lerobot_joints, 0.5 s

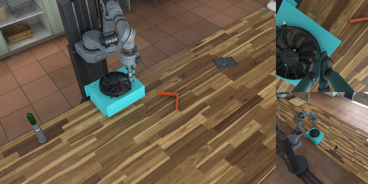R joints -16 27 13 98 -23 82 -22, 535 -20 206, 0 0 -100, 21 98 0, 5. Torso joints 662. Base. Camera 1433 -597 1205, -57 39 -72, 60 80 -4
{"j1.pos": -16.2, "j2.pos": 27.5, "j3.pos": 13.1, "j4.pos": 97.6, "j5.pos": -23.1, "j6.pos": 82.1, "j7.pos": -22.4, "grip.pos": 4, "t1.pos": 661.6, "forward.pos": 0.0, "left.pos": 0.0, "turn_left.pos": 0.0}

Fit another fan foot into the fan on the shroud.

{"j1.pos": -17.0, "j2.pos": 29.1, "j3.pos": 14.0, "j4.pos": 100.9, "j5.pos": -21.3, "j6.pos": 76.8, "j7.pos": -18.7, "grip.pos": 0, "t1.pos": 661.6, "forward.pos": 0.0, "left.pos": 0.0, "turn_left.pos": 0.0}
